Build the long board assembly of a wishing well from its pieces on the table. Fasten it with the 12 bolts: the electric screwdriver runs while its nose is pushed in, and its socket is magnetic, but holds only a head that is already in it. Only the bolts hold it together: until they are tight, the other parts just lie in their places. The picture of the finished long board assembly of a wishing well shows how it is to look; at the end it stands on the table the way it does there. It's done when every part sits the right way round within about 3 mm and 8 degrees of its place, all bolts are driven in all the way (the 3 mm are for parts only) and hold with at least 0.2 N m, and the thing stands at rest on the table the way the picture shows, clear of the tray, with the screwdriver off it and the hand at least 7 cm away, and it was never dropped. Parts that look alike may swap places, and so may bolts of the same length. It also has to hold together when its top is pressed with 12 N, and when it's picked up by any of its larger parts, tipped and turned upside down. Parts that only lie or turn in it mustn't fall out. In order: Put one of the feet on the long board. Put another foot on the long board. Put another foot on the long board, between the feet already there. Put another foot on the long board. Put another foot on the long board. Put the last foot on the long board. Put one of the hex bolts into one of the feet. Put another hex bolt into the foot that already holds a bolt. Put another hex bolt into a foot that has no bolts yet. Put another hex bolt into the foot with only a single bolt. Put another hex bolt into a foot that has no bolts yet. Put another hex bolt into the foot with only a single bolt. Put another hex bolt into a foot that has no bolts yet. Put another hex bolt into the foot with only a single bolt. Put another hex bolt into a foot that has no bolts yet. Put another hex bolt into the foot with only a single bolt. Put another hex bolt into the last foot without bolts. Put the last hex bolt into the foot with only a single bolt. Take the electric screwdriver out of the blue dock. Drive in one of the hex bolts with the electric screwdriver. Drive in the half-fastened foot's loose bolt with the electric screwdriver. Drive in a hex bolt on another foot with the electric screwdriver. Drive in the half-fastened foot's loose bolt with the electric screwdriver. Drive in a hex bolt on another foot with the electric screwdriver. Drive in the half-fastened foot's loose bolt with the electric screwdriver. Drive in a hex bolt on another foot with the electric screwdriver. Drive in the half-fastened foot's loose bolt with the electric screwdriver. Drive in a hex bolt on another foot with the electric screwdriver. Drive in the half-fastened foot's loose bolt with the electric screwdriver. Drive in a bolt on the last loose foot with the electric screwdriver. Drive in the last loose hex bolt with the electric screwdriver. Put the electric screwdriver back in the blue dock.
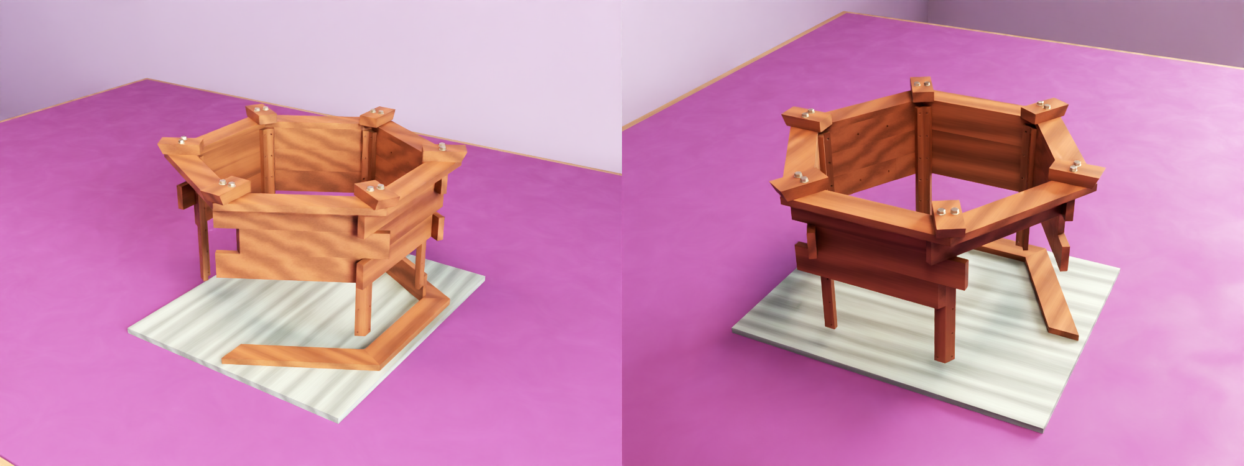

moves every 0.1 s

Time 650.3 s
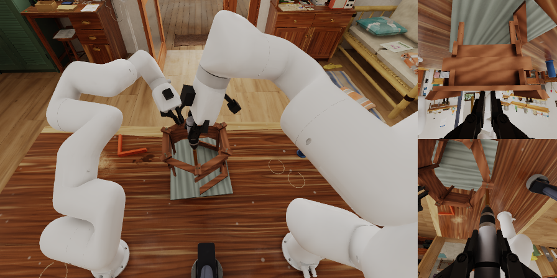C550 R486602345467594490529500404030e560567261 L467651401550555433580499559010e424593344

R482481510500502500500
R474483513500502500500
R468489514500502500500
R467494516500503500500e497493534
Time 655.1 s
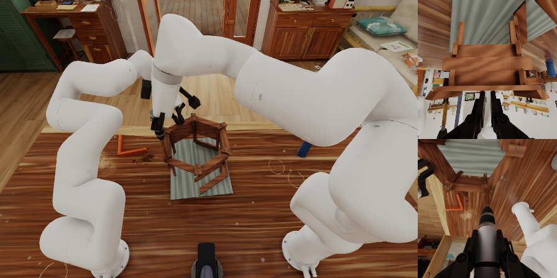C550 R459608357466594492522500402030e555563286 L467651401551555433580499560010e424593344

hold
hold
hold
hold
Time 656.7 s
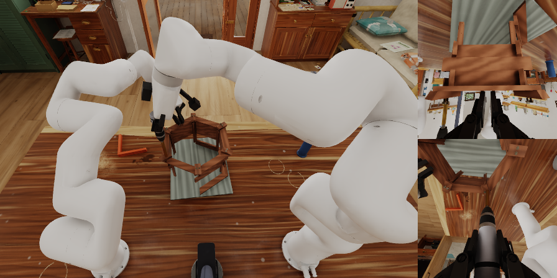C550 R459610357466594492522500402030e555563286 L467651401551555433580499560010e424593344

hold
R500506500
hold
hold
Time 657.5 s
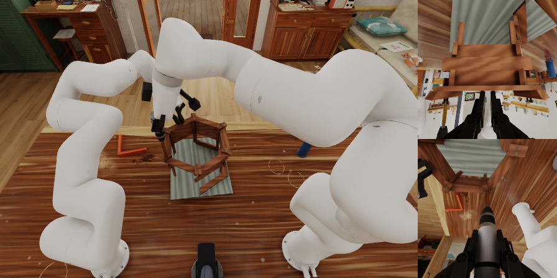C550 R459610357466594492522500402030e555563286 L467651401551555433580499560010e424593344

hold
hold
hold
hold
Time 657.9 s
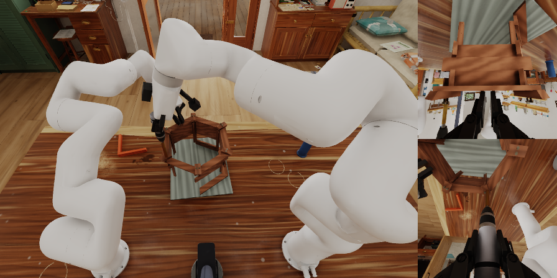C550 R459610357466594492522500402030e555563286 L467651401551555433580499560010e424593344

hold
hold
hold
R500506500
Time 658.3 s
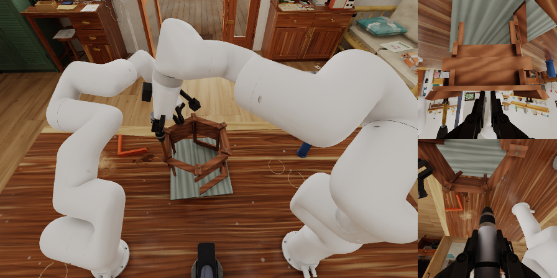C550 R459610357466594492522500402030e555563286 L467651401551555433580499560010e424593344

hold
R500506500
R500506500
hold
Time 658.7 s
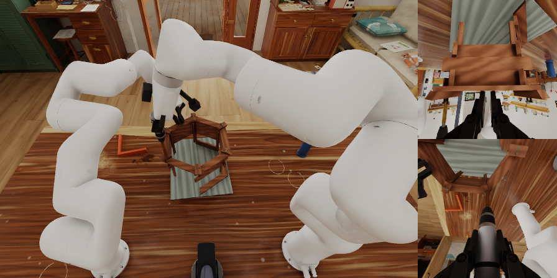C550 R459611357466594492522500402030e555563286 L467651401551555433580499560010e424593344

R500506500
hold
hold
hold
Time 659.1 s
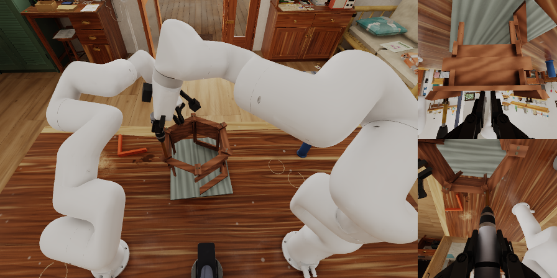C550 R459611357466594492522500402030e555563286 L467651401551555433580499560010e424593344

hold
R500506500
hold
hold
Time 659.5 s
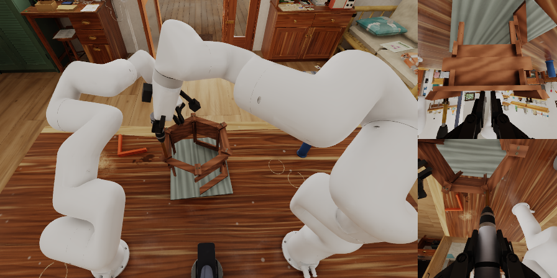C550 R459611357466594492522500402030e555563286 L467651401551555433580499560010e424593344

R500506500
hold
hold
R500506500
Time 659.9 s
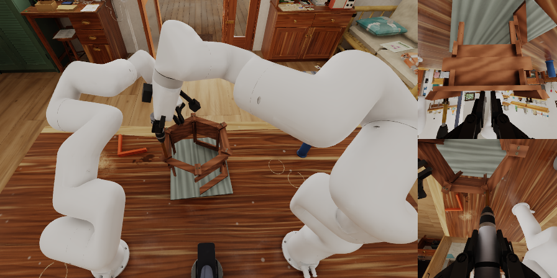C550 R459611357466594492522500402030e555563286 L467651401551555433580499560010e424593344

hold
R500506500
R500506500
hold
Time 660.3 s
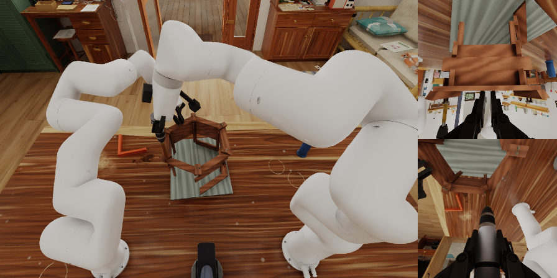C550 R459611357466594492522500402030e555563286 L467651401551555433580499560010e424593344

hold
hold
hold
hold
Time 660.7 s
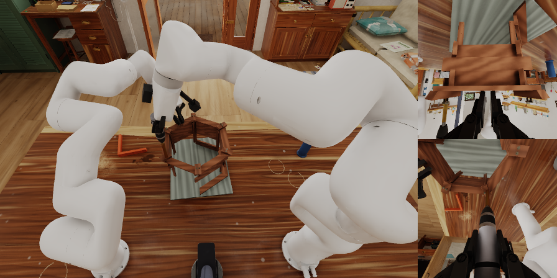C550 R459611357466594492522500402030e555563286 L467651401551555433580499560010e424593344

R500506500
hold
hold
hold
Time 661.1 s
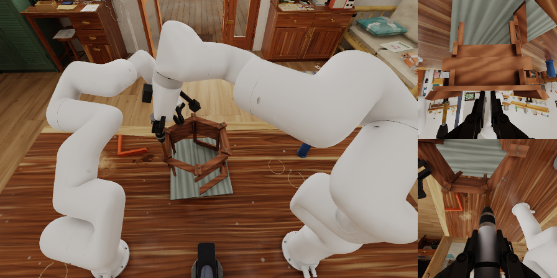C550 R459611357466594492522500402030e555563286 L467651401551555433580499560010e424593344

hold
hold
hold
hold
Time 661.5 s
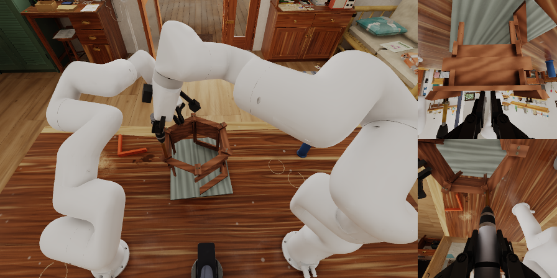C550 R459611357466594492522500402030e555563286 L467651401551555433580499560010e424593344

R500503500500498500500
R500501500500496500500
R500499500500495500500
R500497499500495499500
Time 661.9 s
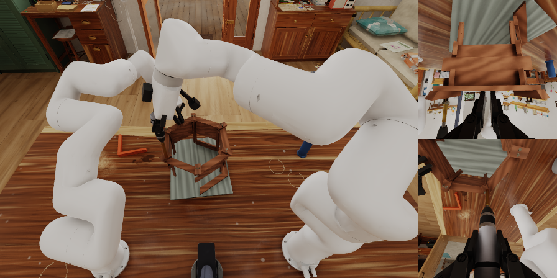C550 R459610357466594490527500404030e555563287 L467651401551555433580499560010e424593344

R500493500
R500488500
R501483501500500500500
R500485500
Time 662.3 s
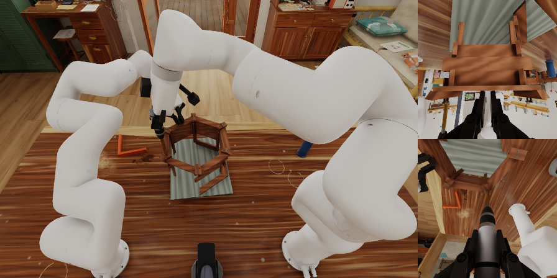C550 R459606357467594490529500404030e554563288 L467651401551555433580499560010e424593344

R500488500
R499490501
R498492504500502500500
R496492505500505500500
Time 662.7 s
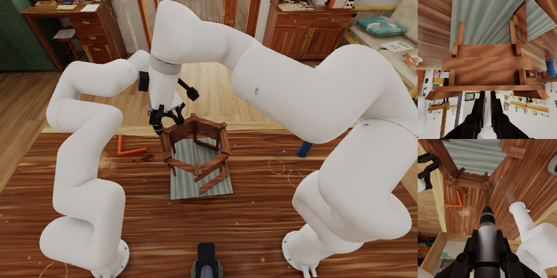C550 R458603358467594490527500404030e552564288 L467651401551555433580499560010e424593344

R496495505500506500500
R496496505500505500500
hold
hold
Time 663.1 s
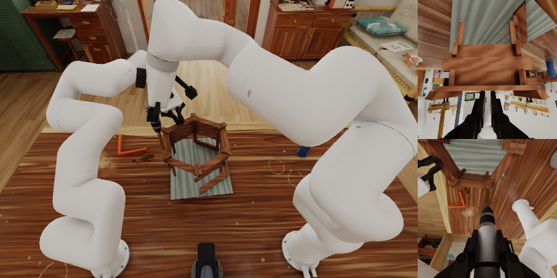C550 R457601359466594492522500402030e550565288 L467651401551555433580499560010e424593344

hold
hold
hold
hold
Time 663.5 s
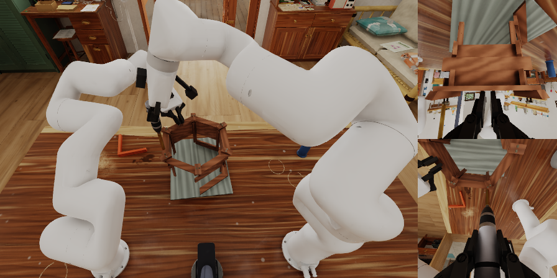C550 R457601359466594492522500402030e550565288 L467651401551555433580499560010e424593344

hold
hold
hold
hold
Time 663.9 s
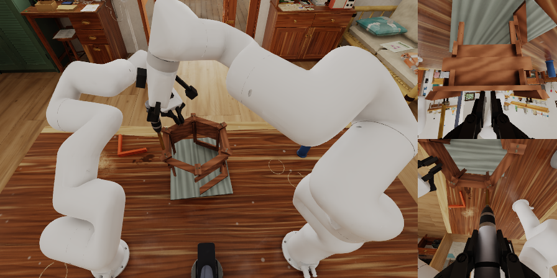C550 R457601359466594492522500402030e550565288 L467651401551555433580499560010e424593344

hold
hold
hold
hold
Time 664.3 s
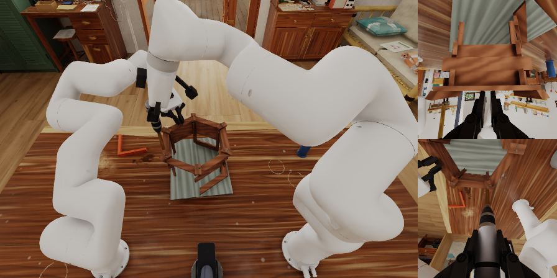C550 R457601359466594492522500402030e550565288 L467651401551555433580499560010e424593344

hold
hold
hold
hold
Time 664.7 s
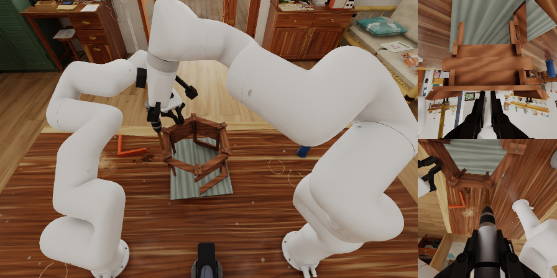C550 R457601359466594492522500402030e550565288 L467651401551555433580499560010e424593344

hold
hold
hold
hold
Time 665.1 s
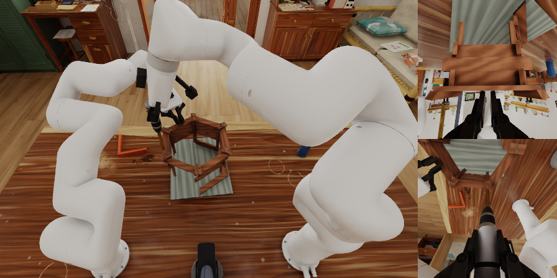C550 R457601359466594492522500402030e550565288 L467651401551555433580499560010e424593344

R500501500
R500503500
R500507500e505498501
R501511500
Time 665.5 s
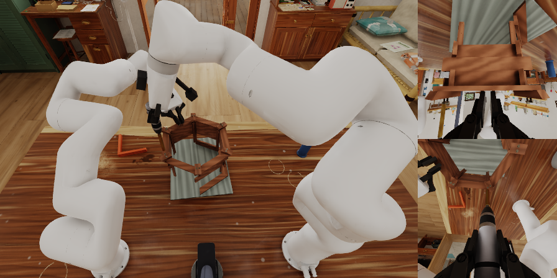C550 R457603359466594492522500402030e550564288 L467651401551555433580499560010e424593344

R501513500
R500511499
R500506500
R501505500
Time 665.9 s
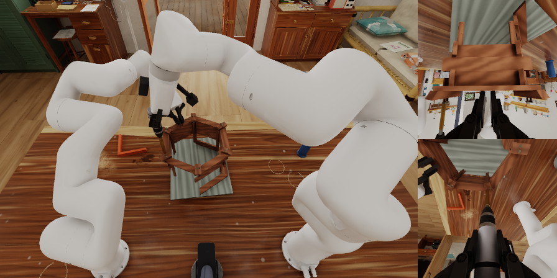C550 R457608359466594492522500402030e551564287 L467651401551555433580499560010e424593344

R500504500
hold
hold
hold
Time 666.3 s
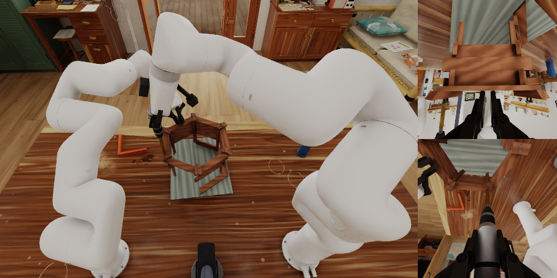C550 R457608359466594492522500402030e552564287 L467651401551555433580499560010e424593344

hold
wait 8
R500503500
R500504500
R500505500
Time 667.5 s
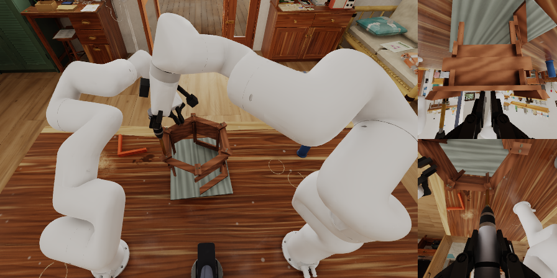C550 R457609359466594492522500402030e552564287 L467651401551555433580499560010e424593344

R500506500
R500507500
R500507499
R500507499
